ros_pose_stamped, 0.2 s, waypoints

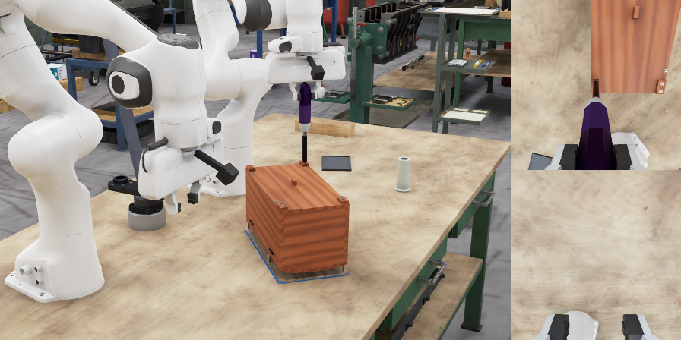R 440 -459 299, 0 0 -100, -4 -100 0, 43. L 378 172 357, 5 -4 -100, -73 -69 -1, 28. Camera 1131 -1455 757, -46 83 -32, 88 48 -1
right_pose: {position: {x: 0.4402, y: -0.4594, z: 0.2994}, orientation: {x: -1.000, y: 0.021, z: 0.001, w: 0.001}}
right_gripper: {position: 0.0425}
left_pose: {position: {x: 0.3780, y: 0.1715, z: 0.3570}, orientation: {x: 0.918, y: -0.394, z: 0.029, w: 0.009}}
left_gripper: {position: 0.0276}

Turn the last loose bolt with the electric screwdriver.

right_pose: {position: {x: 0.4403, y: -0.4594, z: 0.2994}, orientation: {x: -1.000, y: 0.021, z: 0.001, w: 0.000}}
left_pose: {position: {x: 0.3779, y: 0.1716, z: 0.3548}, orientation: {x: 0.919, y: -0.394, z: 0.025, w: 0.009}}
left_gripper: {position: 0.0178}
